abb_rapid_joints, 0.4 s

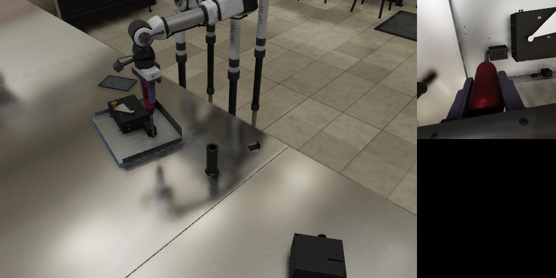R joints -73 104 94 106 76 83 -12, 698 162 196, -1 -2 -100, -33 -94 2, 35. Torso joints 651. Base. Camera 1422 892 856, -64 -43 -64, -56 83 0
MoveAbsJ [-73.0,104.3,93.8,105.9,76.2,82.6,-12.3], vmax, fine, tool0;
g_MoveTo 35.1;
Set_torso [650.9];
Set_base [0.0,0.0,0.0];

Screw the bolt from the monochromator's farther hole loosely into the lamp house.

MoveAbsJ [-73.0,104.6,93.3,105.8,75.8,83.0,-12.1], vmax, fine, tool0;
g_MoveTo 25.3;
Set_torso [641.4];
Set_base [-0.1,0.0,0.0];
